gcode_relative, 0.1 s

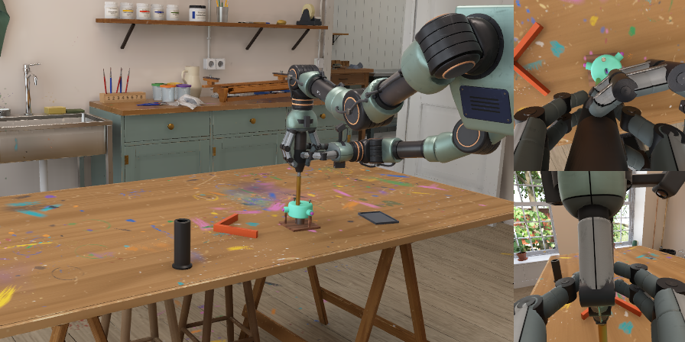R 657 101 217, 28 96 0, 96 -28 0, 30, tips 0 -24 146, 12 23 146, -12 23 147. L 659 107 196, 1 -1 -100, -28 -96 0, 25, tips 0 21 146, 12 -21 146, -12 -21 147. Base. Camera -747 1258 553, 80 -57 -21, -58 -82 3

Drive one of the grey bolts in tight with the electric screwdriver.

T1 G91 G1 X0.0 Y0.0 Z0.0 A0.0 B0.0 C0.0 S14.6
T2 G91 G1 X0.0 Y0.0 Z0.0 A0.0 B0.0 C0.0 S9.6
